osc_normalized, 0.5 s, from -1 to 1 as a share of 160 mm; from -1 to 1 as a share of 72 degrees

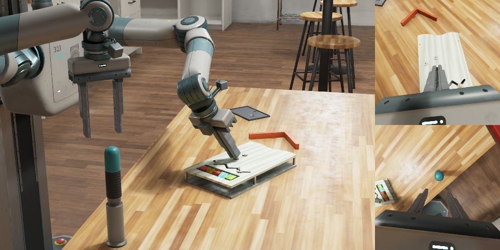R 501 -492 263, 0 0 -100, -72 -70 0, 62. L 683 -40 62, 32 46 -83, 91 -40 13, 6. Base. Camera 1136 -1682 720, -32 89 -32, 94 34 -1

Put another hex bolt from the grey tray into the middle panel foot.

[0.000, 0.000, 0.000, 0.000, 0.000, 0.000, 0.03, 0.022, -0.004, -0.004, 0.000, 0.000, 0.000, 1.00, 0.000, 0.000, 0.000]
